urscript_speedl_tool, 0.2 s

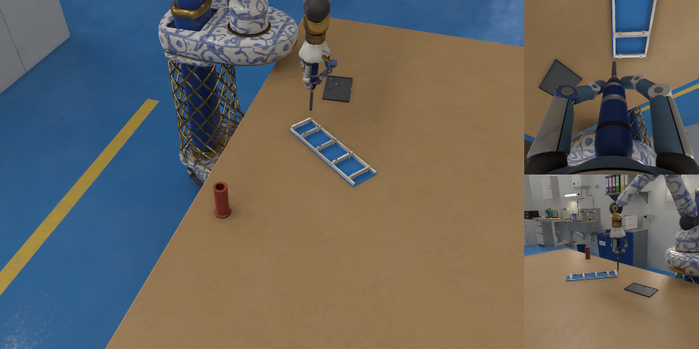R 150 898 1318, 1 100 5, -100 1 -4, 20, tips 0 -17 146, 22 10 146, -10 8 145. Base. Camera 1056, -1 71 71, 100 1 0

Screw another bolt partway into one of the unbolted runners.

speedl(in_tool([0.005, 0.003, 0.006, 0.00, 0.03, 0.00]), a=5)
rq_move(217)
set_thumb([0.000, 0.000, 0.000])
set_index([0.000, 0.000, 0.000])
set_middle([0.000, 0.000, 0.000])
set_base([0.000, 0.000, 0.00])
